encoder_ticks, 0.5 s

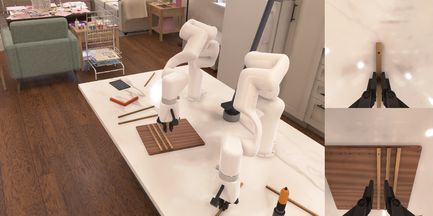R joints 73 30 -34 105 21 52 -52, 466 56 858, 0 0 -100, 99 -15 0, 22. L joints -5 23 -23 127 16 33 -15, 478 558 785, 0 0 -100, 43 -90 0, 9. Camera 1141 1253 1740, -41 -77 -49, -89 46 2
2877,2388,1667,3237,2282,2636,1460,22,1991,2310,1784,3491,2235,2423,1880,9

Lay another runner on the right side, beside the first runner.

2863,2390,1670,3237,2281,2637,1484,22,1991,2309,1784,3491,2235,2423,1880,0
